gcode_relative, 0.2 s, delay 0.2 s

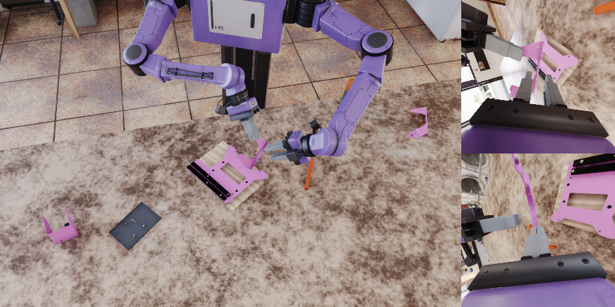R 491 148 939, 49 51 -71, -10 -77 -62, 0. L 541 218 941, -11 -77 -63, 27 59 -76, 26. Base. Camera 1251 250 1932, -56 -13 -82, -23 97 0

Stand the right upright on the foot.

T1 G91 G1 X-0.9 Y-13.7 Z-3.4 A-3.6 B1.6 C-2.3 S0.0
T2 G91 G1 X-0.7 Y6.1 Z10.8 A0.5 B0.2 C0.0 S26.2
